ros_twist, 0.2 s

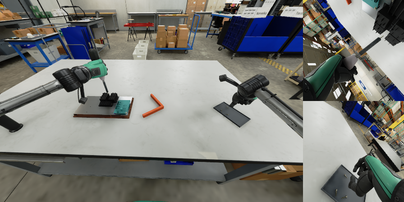R 598 -429 36, 5 -5 -100, 63 -77 7, 3, tips 18 34 107, 18 60 108, 7 43 74, -10 40 66, -21 39 59. L 703 304 195, 85 51 -13, -49 86 15, 0, tips 16 -63 116, 22 -47 118, 4 -31 116, -9 -36 73, -23 -36 70. Base. Head 2 29. Camera 201 3 433, 73 2 -69, 3 -100 -1

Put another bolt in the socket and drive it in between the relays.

right_twist: {linear: {x: 0.001, y: 0.001, z: -0.031}, angular: {x: -0.03, y: 0.05, z: -0.05}}
right_gripper: {position: 0.003}
right_thumb: {thumb_x: 0.000, thumb_y: 0.000, thumb_z: 0.000}
right_index: {index_x: 0.000, index_y: 0.000, index_z: 0.000}
right_middle: {middle_x: 0.000, middle_y: 0.000, middle_z: 0.000}
right_ring: {ring_x: 0.000, ring_y: 0.000, ring_z: 0.000}
right_little: {little_x: 0.000, little_y: 0.000, little_z: 0.000}
left_twist: {linear: {x: 0.000, y: 0.000, z: 0.000}, angular: {x: 0.00, y: 0.00, z: 0.00}}
left_gripper: {position: 0.001}
left_thumb: {thumb_x: 0.000, thumb_y: 0.000, thumb_z: 0.000}
left_index: {index_x: 0.000, index_y: 0.000, index_z: 0.000}
left_middle: {middle_x: 0.000, middle_y: 0.000, middle_z: 0.000}
left_ring: {ring_x: 0.000, ring_y: 0.000, ring_z: 0.000}
left_little: {little_x: 0.000, little_y: 0.000, little_z: 0.000}
cmd_vel: {linear: {x: 0.000, y: 0.000}, angular: {z: 0.00}}
head: {pan: 0.00, tilt: 0.00}
